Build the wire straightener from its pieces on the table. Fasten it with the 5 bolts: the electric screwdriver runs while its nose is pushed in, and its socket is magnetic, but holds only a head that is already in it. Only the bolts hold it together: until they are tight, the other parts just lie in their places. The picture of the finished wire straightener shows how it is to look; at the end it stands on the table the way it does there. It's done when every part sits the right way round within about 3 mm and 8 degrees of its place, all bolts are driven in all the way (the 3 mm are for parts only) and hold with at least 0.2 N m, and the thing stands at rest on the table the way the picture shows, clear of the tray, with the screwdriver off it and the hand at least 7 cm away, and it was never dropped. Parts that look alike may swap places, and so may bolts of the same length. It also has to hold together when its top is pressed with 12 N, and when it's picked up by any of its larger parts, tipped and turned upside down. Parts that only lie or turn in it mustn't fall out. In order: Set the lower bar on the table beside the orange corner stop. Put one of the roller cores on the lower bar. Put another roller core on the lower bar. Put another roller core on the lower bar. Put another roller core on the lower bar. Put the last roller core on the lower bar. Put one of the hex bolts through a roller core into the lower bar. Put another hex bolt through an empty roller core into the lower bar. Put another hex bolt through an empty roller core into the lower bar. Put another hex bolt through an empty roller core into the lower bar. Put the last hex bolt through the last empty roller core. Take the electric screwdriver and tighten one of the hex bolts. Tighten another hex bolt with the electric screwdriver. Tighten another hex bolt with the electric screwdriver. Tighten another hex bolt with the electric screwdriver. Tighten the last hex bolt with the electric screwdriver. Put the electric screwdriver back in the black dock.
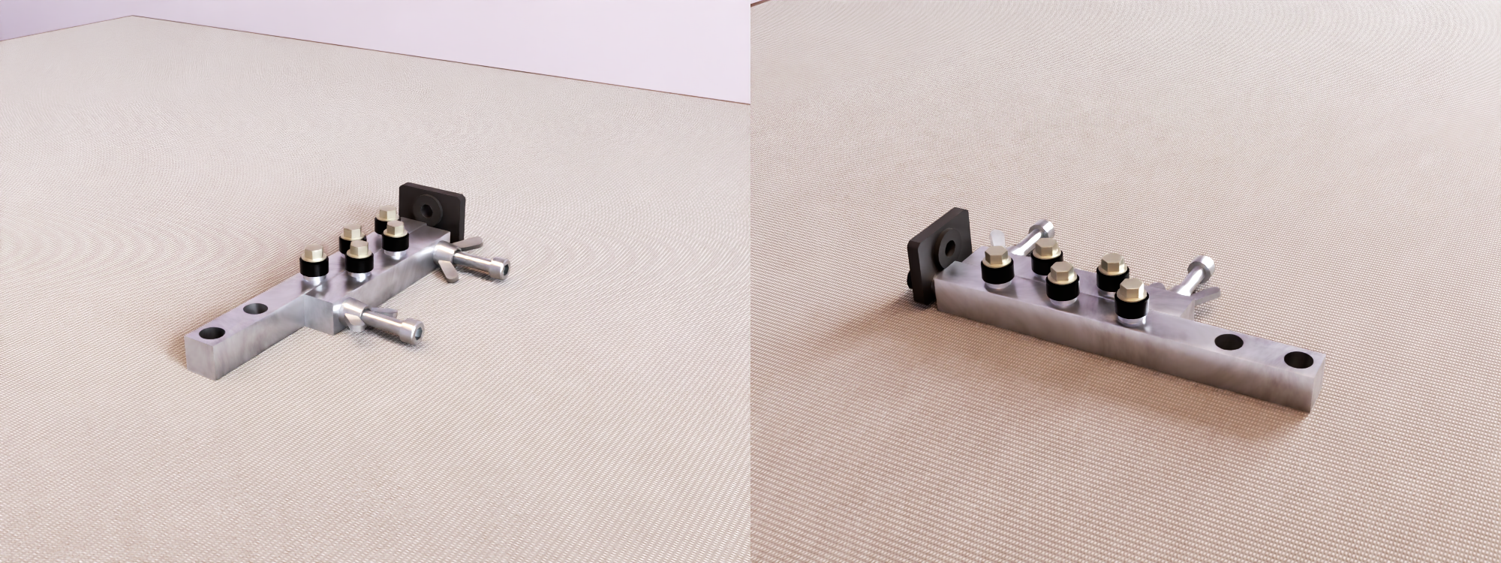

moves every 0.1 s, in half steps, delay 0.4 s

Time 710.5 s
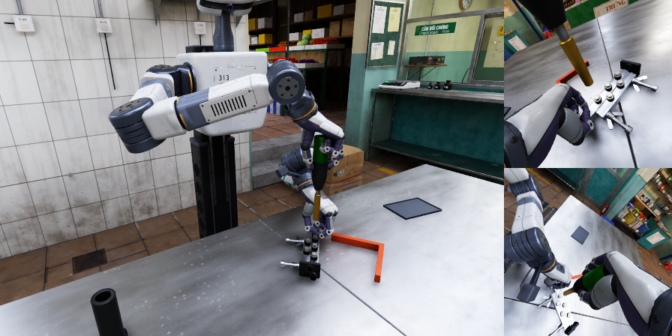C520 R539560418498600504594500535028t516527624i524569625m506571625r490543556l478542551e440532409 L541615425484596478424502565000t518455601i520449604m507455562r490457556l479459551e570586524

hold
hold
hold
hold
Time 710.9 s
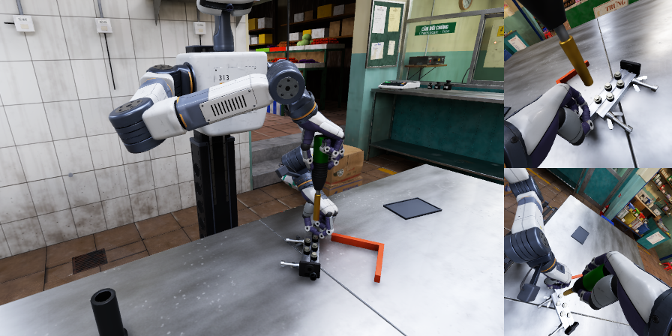C520 R539560418498600504594500535028t516527624i524569625m506571625r490543556l478542551e440532409 L541615425484596478424502565000t518455601i520449604m507455562r490457556l479459551e570586524

hold
hold
hold
hold
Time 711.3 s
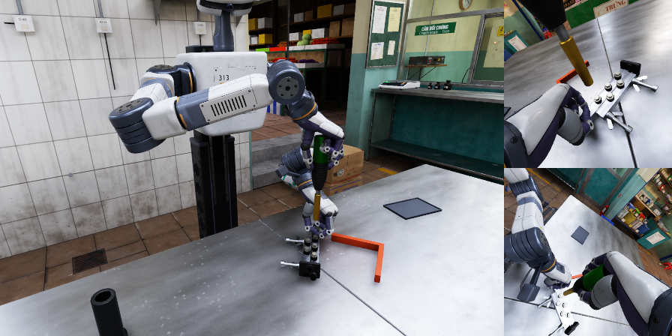C520 R539560418498600504594500535028t516527624i524569625m506571625r490543556l478542551e440532409 L541615425484596478424502565000t518455601i520449604m507455562r490457556l479459551e570586524

hold
hold
hold
hold
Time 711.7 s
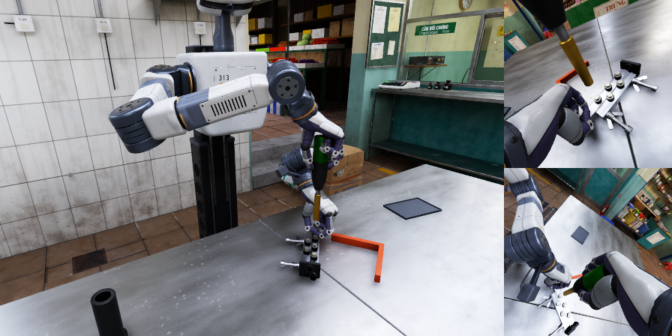C520 R539560418498600504594500535028t516527624i524569625m506571625r490543556l478542551e440532409 L541615425484596478424502565000t518455601i520449604m507455562r490457556l479459551e570586524

hold
hold
hold
hold
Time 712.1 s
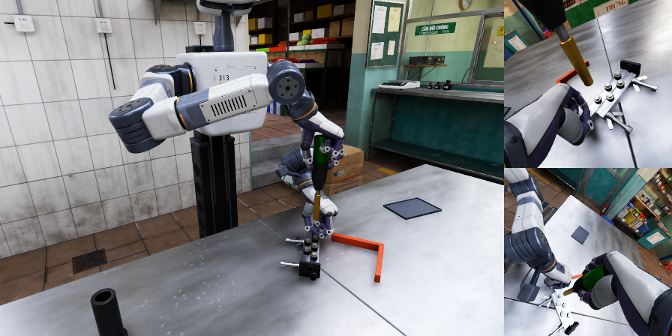C520 R539560418498600504594500535028t516527624i524569625m506571625r490543556l478542551e440532409 L541615425484596478424502565000t518455601i520449604m507455562r490457556l479459551e570586524

hold
hold
hold
hold
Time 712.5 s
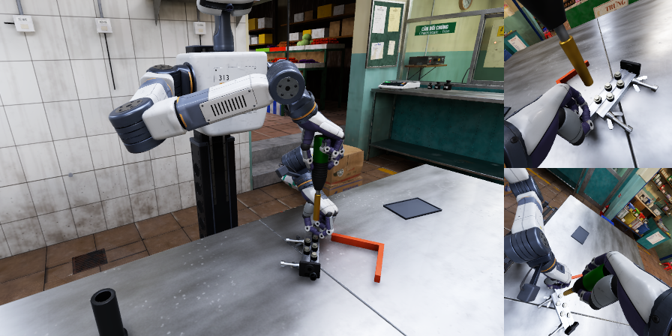C520 R539560418498600504594500535028t516527624i524569625m506571625r490543556l478542551e440532409 L541615425484596478424502565000t518455601i520449604m507455562r490457556l479459551e570586524

hold
hold
hold
hold
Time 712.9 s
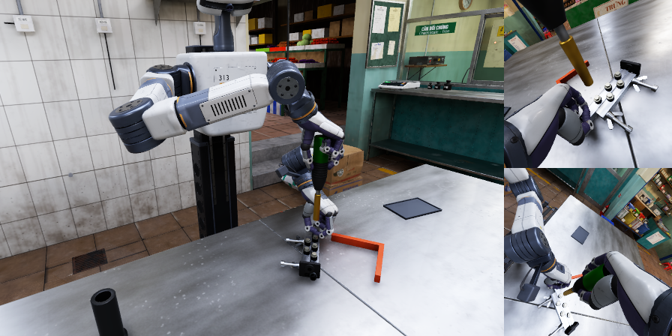C520 R539560418498600504594500535028t516527624i524569625m506571625r490543556l478542551e440532409 L541615425484596478424502565000t518455601i520449604m507455562r490457556l479459551e570586524

hold
hold
hold
hold
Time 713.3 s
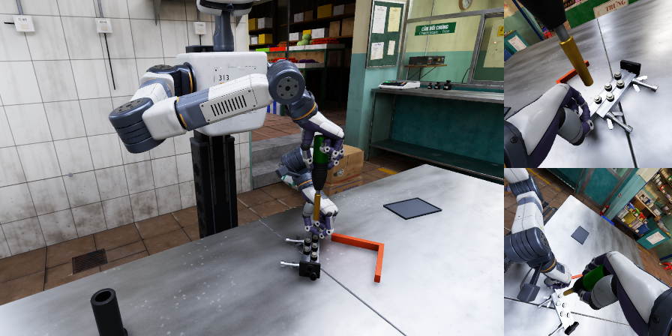C520 R539560418498600504594500535028t516527624i524569625m506571625r490543556l478542551e440532409 L541615425484596478424502565000t518455601i520449604m507455562r490457556l479459551e570586524

R502490495 Lt501498501i500502501m500500501
R498470492500502500500 Lt500503503i499498502m500501505r500502504l500501503
R483452482500506500500 Lt500509505i498492504m500502508r500501506l501503506
R461452467500512500500 L500534504t500511505i498490504m500503509r500502508l500502508
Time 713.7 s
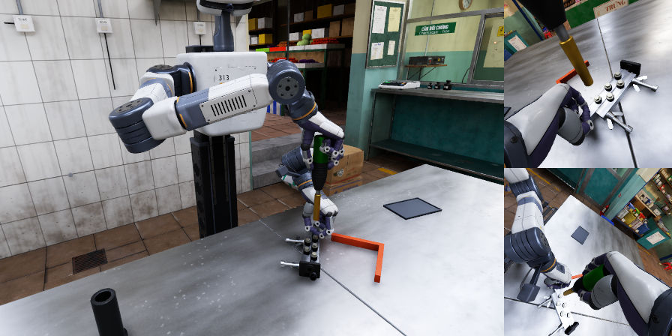C520 R539560418498600504594500535028t516527624i524569625m506571625r490543556l478542551e440532409 L541615425484596478424502565000t518455601i520449604m507455562r490457556l479459551e570586524

R442456457502514499500 Lt500511506i498488505m500502505r500501507l500501505
R433464453503516501500 Lt500512508i498487507m500500502r500501504l500500503
R432472451501516502500 L500532504t499513508i497486508m500499501l500500501
R432478451500514500500 Lt499514509i497486509
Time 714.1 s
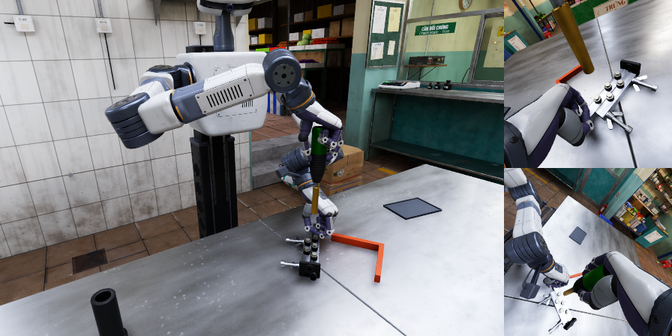C520 R535551415498600504595500531028t516527624i524569625m506571625r490543556l478542551e436528408 L541616425483596478424502565000t518457600i520448603m507457570r490459562l479461557e570586524

R429482450500514500500 Lt499515509i497486509m499499502
R428486448501514502500 Lt499510507i498493506
R429490450501512502500 L498526505t499504504i499499503m500499499r500500499l500500499
R428496453500512500500 L498502505t500500502i500503501m500500497r500500497l500500497
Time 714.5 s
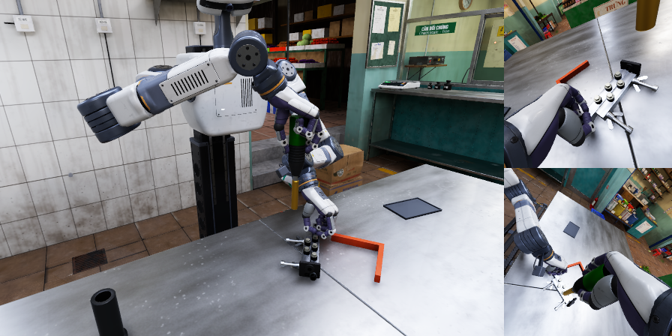C520 R520545405499600504598500520028t516527624i524569625m506571625r490543556l478542551e422526408 L542615425484596478424502565000t518461601i519444603m507457573r490460566l479461559e571586524

R427496454500514500500 L501468506t500497500i501506499m500500497l501500497
R425492455500514500500 L506428506t500497500i501504499m500500497r500500497e514482481
R423490456500512500500 L513398507t499505503i499494503m500500502r500500502l500500502
R422494454500512500500 L521394509m500500502r500500502l499500503
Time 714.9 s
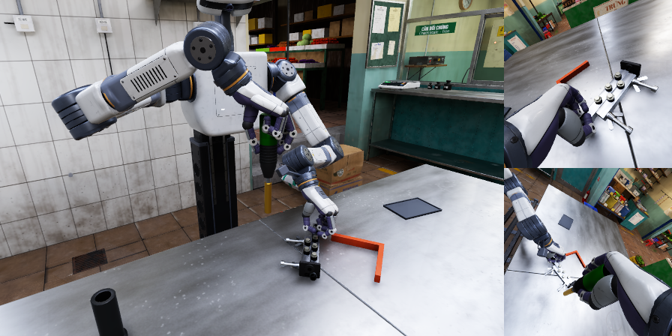C520 R504543395500600505599500510028t516527624i524569625m506571625r490543556l478542551e408525411 L542615426483596479424501565000t519462603i519443605m506456572r490459565l479461558e571586524

R423498451501514502500 L530404509m500500502r500500502
R424500449501514502500 L541414512m500500502r500500502e533466486
R425498450500512500500 L553424517t500501500
R427500454498512501500 L565434523r500500501
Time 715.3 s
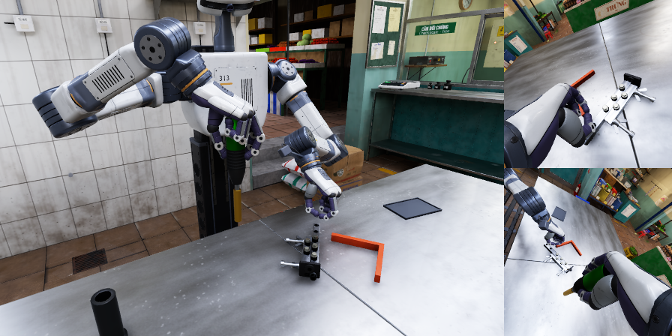C520 R487541385500600505600500501028t516527624i524569625m506571625r490543556l478542551e397524415 L544597427483596480424500565000t518464606i519441607m506457572r490460565l479461558e574581519

R429504455498514501500 L577450528
R428506453500514500500 L586466532
R424506449500514500500 L593480536
R424504449498514501500 L593490536e543478565
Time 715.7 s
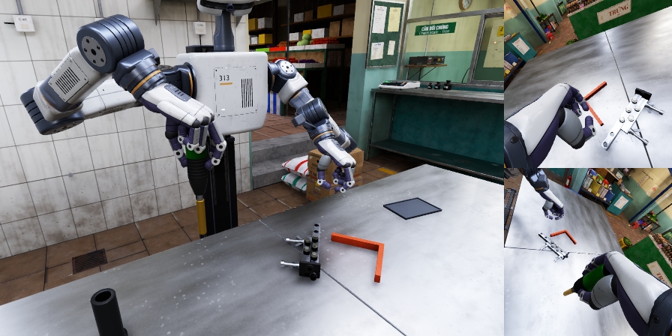C520 R471542374500600505600500491028t516527624i524569625m506571625r490543556l478542551e388523419 L555580430483597480424500565003t518466606i518439608m506457574r490460566l479461559e582575519

R421506448498514501500 L595498535
R421510452500514500500 L595506535
R425518455500514500500 L592512534
R434526459500514500500 L586512532
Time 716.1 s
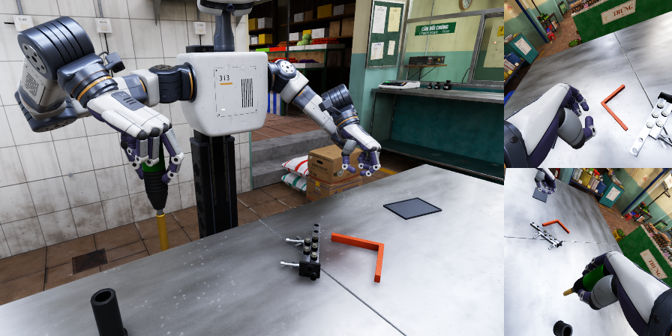C520 R455543364501600505598500480028t516527624i524569625m506571625r490543556l478542551e383523423 L574574437483597480424500565004t518467606i518439608m506457574r490460566l479461559e591570530

R449532466498512501500 L575512527
R471534481 L555512520
R490526494 L531508510
R498512501500500500500i498490498 L514504504
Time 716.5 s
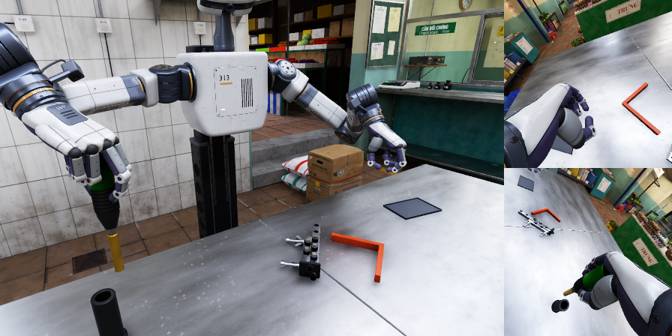C520 R439547354502600505596500470028t516527624i524569625m506571625r490543556l478542551e380523425 L593576444483597480424500565004t518467606i518439608m506457574r490460566l479461559e597567544

hold
hold
hold
hold
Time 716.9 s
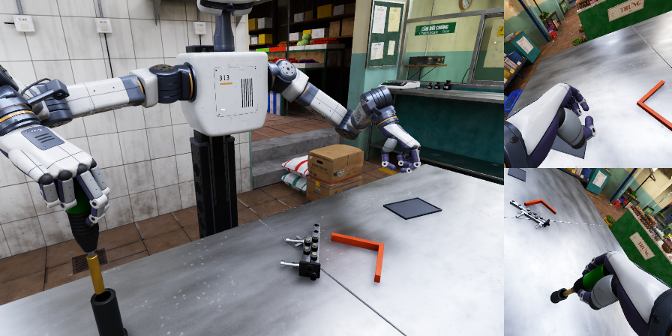C520 R435553351502600504595500468028t516527624i524569625m506571625r490543556l478542551e379524426 L601578447483597480424500565004t518467606i518439608m506457574r490460566l479461559e598565549

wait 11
R501502502
R504510503
R501516502
R500518500
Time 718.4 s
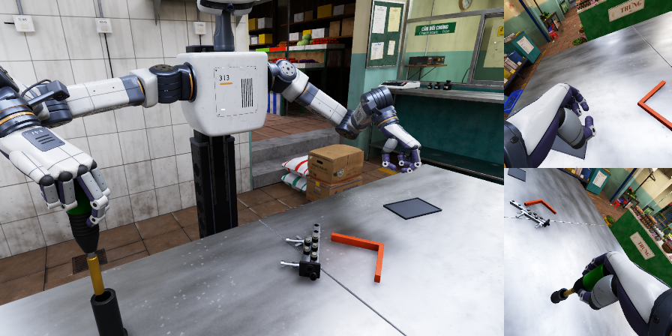C520 R435553351502600505595500468028t516527624i524569626m506571625r490543556l478542551e379524426 L601578447483597480424500565004t518467606i518439608m506457574r490460566l479461559e598565549

R500520500
R500522500
R502530499
R501542497
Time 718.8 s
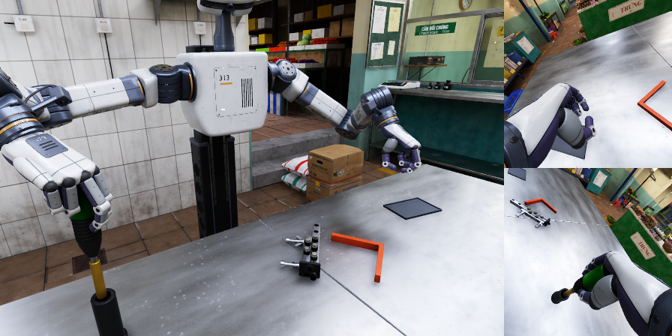C520 R436557351502600505595500468028t516527624i524569626m506571625r490543556l478542551e378525426 L601578447483597480424500565004t518467606i518439608m506457574r490460566l479461559e598565549

R501550497
R500552500
R501548502499500498500
R500540504
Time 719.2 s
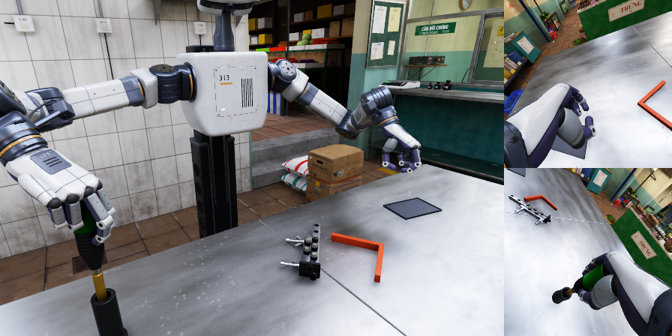C520 R436564351502600504595500468028t516527624i524569626m506571625r490543556l478542551e378526427 L601578447483597480424500565004t518467606i518439608m506457574r490460566l479461559e598565549

R498528505
R499510503
hold
hold
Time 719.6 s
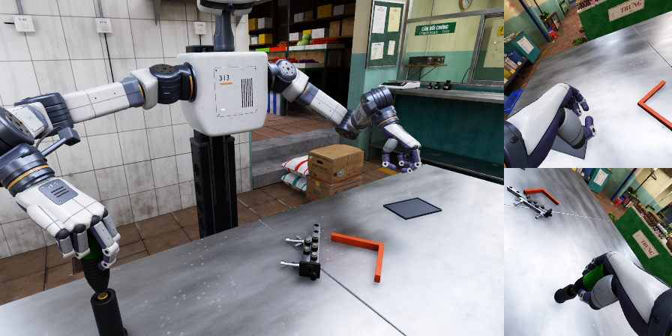C520 R436575351502600504595499468028t516527624i524569626m506571625r490543556l478542551e377529428 L601578447483597480424500565004t518467606i518439608m506457574r490460566l479461559e598565549

hold
hold
hold
R499498503
R499500503
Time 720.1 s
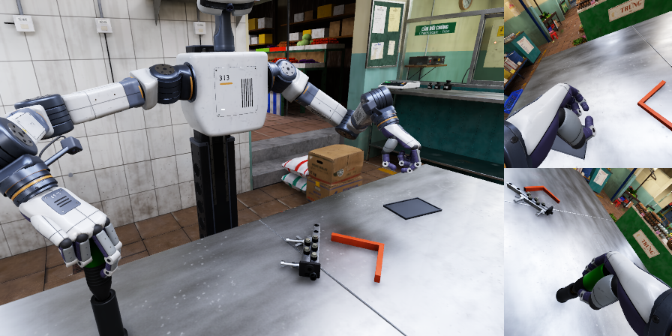C520 R436576351502600504595499468028t516527624i524569626m506571625r490543556l478542551e377529428 L601578447483597480424500565004t518467606i518439608m506457574r490460566l479461559e598565549

R500504500
R502508499
R502508499
R501508502
R501508502500500500500
R500510500
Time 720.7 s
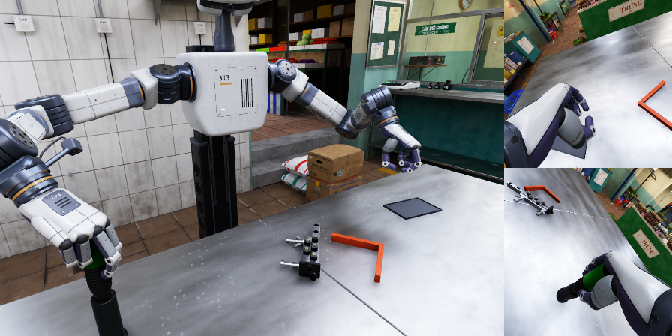C520 R436578351502600504595499468028t516527624i524569626m506571625r490543556l478542551e377530428 L601578447483597480424500565004t518467606i518439608m506457574r490460566l479461559e598565549

R502512499
R502496499
hold
hold
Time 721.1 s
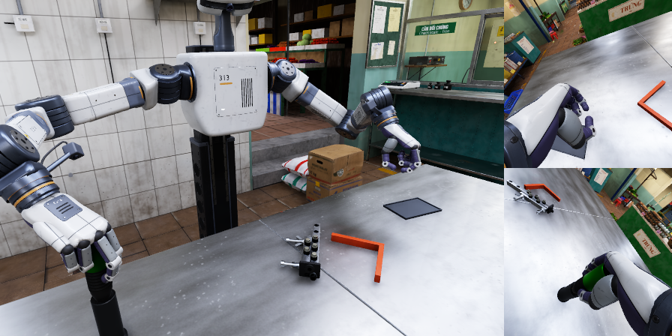C520 R435579351502600504595500467028t517527624i524569626m506571625r490543556l478542551e377530428 L601578447483597480424500565004t518467606i518439608m506457574r490460566l479461559e598565549

hold
hold
hold
Rt500522493
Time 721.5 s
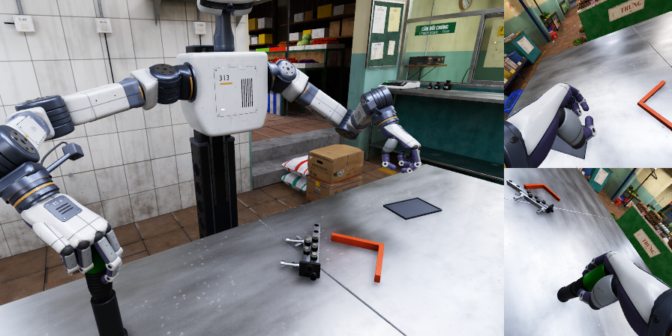C520 R436579351502600505595500468028t517527624i524569626m506571625r490543556l478542551e377530428 L601578447483597480424500565004t518467606i518439608m506457574r490460566l479461559e598565549

R502500499t500511497i499495499m500494498
Rt500499500i500501500m500501500
R500500500t500498500i500503500m500502500
R500500500t500496500i500505500m500504500
Rt499488500i500512500m500512500r500498502l500499502
Rt498479500i500516500m500515500r500499504l501497503
Rt499485500m500510500r500497505l501498505
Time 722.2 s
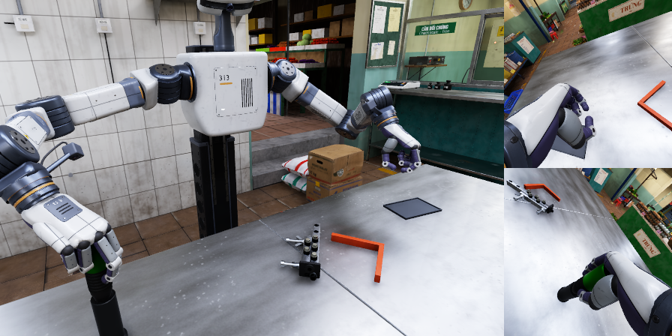C520 R436579351502600505595500468031t517525624i524570626m506572625r490543556l478542551e377530428 L601578447483597480424500565004t518467606i518439608m506457574r490460566l479461559e598565549

Rt499493500r500499506l500499503
Rl500500502
Rr500501503l500500502
R500484500r500500502
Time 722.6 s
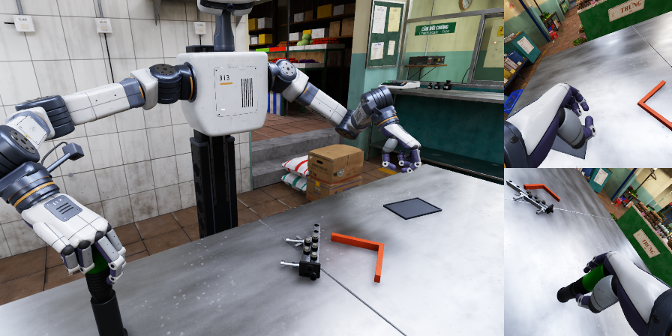C520 R436579351502600504595499468061t516509624i524584626m506585625r490541559l479540553e377530428 L601578447483597480424500565004t518467606i518439608m506457574r490460566l479461559e598565549

R501460502r500500502l500500502
R503436501l500500502
R502424499r500500501
R501420497
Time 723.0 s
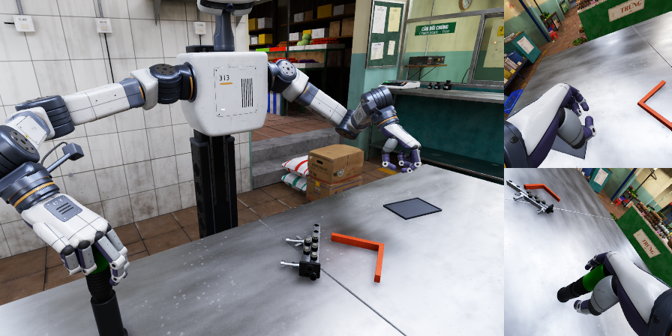C520 R436579351502600504595499468066t515506624i524588626m506587625r490541564l479539557e377530428 L601578447483597480424500565004t518467606i518439608m506457574r490460566l479461559e598565549

R501420497
R502430499
R502446499i500499500
R502466499
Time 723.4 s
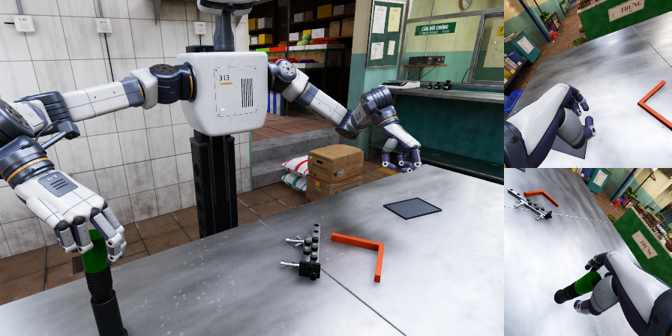C520 R436565351502600504595499468066t515506624i524588626m506587625r490540566l478539559e378526427 L601578447483597480424500565004t518467606i518439608m506457574r490460566l479461559e598565549

hold
hold
hold
R500500500
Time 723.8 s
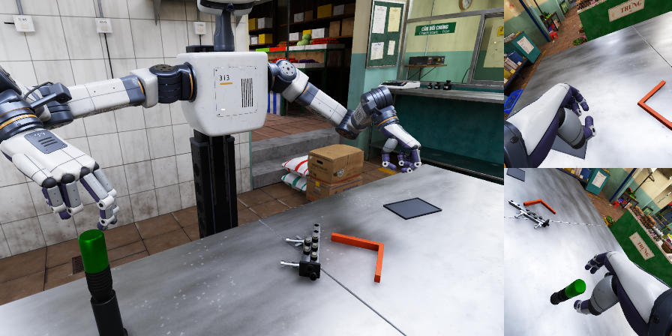C520 R436552351502600504595499467066t515506624i524587626m506587625r490540566l479539559e379524425 L601578447483597480424500565004t518467606i518439608m506457574r490460566l479461559e598565549

hold
hold
hold
hold
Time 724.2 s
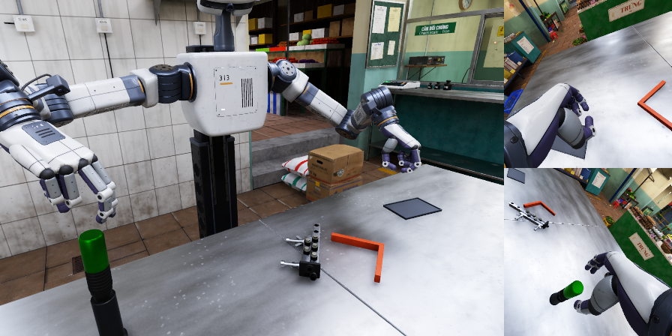C520 R436551351502600504595499468066t515506624i524587626m506587625r490540566l479539559e380524425 L601578447483597480424500565004t518467606i518439608m506457574r490460566l479461559e598565549

hold
hold
hold
hold
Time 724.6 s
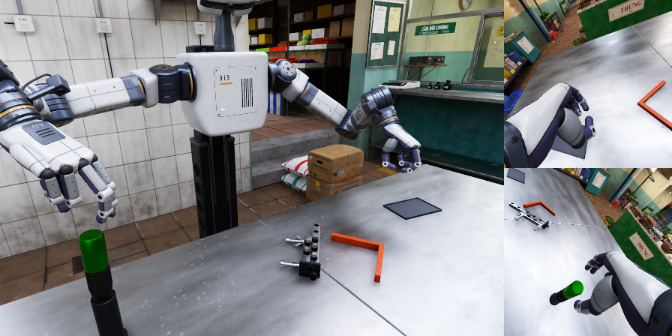C520 R436551351502600504595499468066t515506624i524587626m506587625r490540566l479539559e380524425 L601578447483597480424500565004t518467606i518439608m506457574r490460566l479461559e598565549

hold
hold
hold
hold
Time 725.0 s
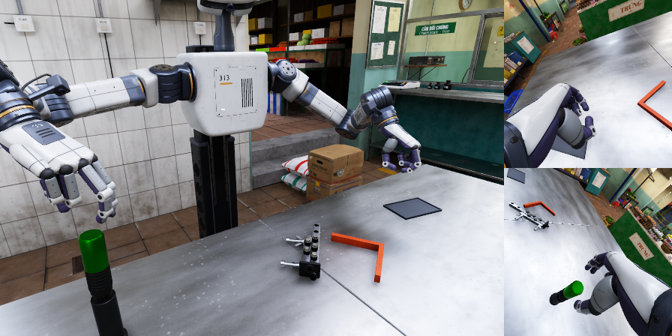C520 R436551351502600504595499468066t515506624i524587626m506587625r490540566l479539559e380524425 L601578447483597480424500565004t518467606i518439608m506457574r490460566l479461559e598565549

done
